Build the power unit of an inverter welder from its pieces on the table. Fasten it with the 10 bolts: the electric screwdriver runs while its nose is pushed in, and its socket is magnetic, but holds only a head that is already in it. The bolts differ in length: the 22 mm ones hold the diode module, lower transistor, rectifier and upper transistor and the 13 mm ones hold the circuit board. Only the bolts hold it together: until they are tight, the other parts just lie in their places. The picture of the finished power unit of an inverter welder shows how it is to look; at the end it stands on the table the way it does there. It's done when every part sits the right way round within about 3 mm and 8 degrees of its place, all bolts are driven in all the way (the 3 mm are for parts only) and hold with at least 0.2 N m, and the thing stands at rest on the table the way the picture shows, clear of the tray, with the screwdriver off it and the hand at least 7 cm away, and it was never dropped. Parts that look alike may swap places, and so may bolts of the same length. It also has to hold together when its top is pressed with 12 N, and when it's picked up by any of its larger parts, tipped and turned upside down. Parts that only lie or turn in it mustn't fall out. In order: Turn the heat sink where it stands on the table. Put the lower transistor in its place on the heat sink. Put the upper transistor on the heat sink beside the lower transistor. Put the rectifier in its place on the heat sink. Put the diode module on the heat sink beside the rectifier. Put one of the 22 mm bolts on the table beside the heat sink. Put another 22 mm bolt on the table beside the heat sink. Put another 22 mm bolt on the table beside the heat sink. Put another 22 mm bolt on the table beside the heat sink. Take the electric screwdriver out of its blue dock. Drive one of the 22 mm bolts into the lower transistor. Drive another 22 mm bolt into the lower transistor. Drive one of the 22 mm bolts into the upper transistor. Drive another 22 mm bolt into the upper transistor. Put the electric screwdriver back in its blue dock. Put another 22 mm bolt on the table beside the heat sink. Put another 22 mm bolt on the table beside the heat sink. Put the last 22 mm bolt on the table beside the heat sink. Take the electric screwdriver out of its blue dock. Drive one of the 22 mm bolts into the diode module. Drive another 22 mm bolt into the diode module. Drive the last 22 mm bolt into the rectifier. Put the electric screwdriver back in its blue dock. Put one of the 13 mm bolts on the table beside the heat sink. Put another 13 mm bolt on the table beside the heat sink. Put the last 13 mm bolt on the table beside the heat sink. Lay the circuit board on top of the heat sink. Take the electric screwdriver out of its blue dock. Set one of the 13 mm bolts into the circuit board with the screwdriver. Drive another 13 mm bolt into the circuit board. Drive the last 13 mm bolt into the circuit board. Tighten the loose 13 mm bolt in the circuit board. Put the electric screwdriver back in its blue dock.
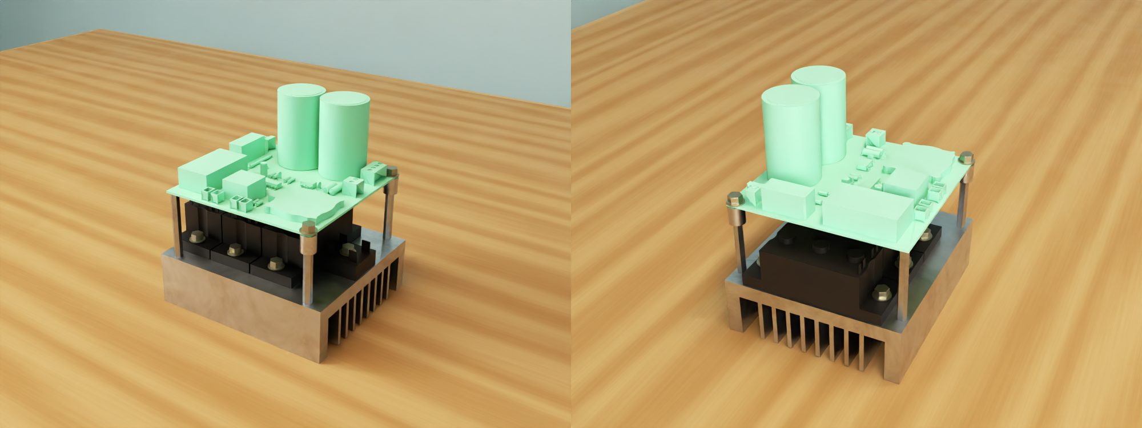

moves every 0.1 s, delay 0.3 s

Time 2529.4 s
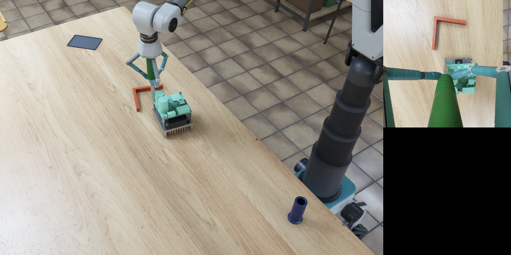C547 R465748535500600500598500481021t500482665i513506664m484508666e533657594

R502500500
R502500499t500518488
R502501499
hold
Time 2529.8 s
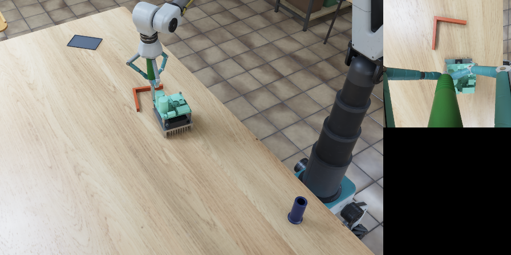C547 R465748535500600500598500481021t500482665i514506665m484507666e533657594

Rt500517489
Ri483489489
Rt500518489
Rm520487484
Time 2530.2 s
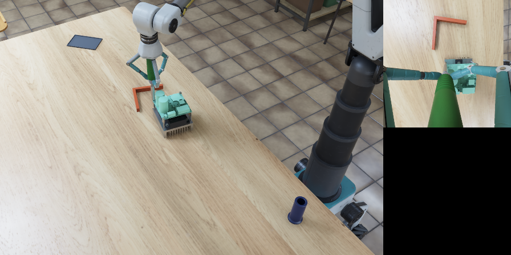C547 R465748535500600500598500481021t500482665i514506664m484508666e533657594

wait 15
Ri482490489
Rm520486484
hold
hold
hold
hold
